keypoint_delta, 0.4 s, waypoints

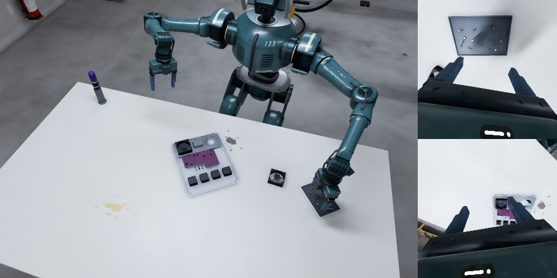R -203 868 991, -11 97 -21, 88 20 44, 84. L 442 1048 545, -2 100 0, 12 1 -99, 99. Base. Camera 1136, 0 78 62, 100 0 0

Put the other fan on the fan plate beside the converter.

R500500500 L501500500499501500499501500 B500500431
